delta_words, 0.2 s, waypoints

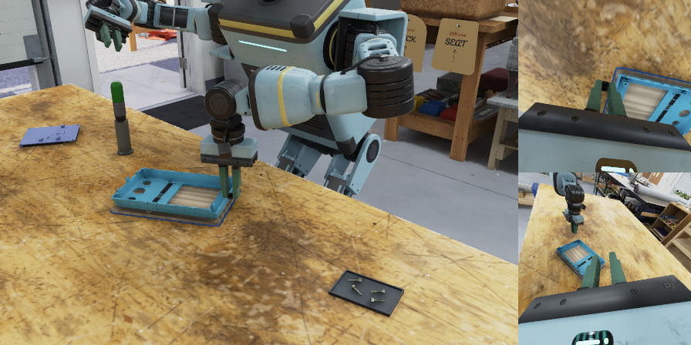R -369 261 1287, 32 34 -88, -76 -47 -45, 18. L -65 516 972, 1 100 0, -97 1 26, 12. Base. Camera 597, 0 44 90, 100 1 0

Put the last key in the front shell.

R up 1 tipaway 0 L left 88 up 4 away 52 cw 3 tipleft 1 close 12 B500499500
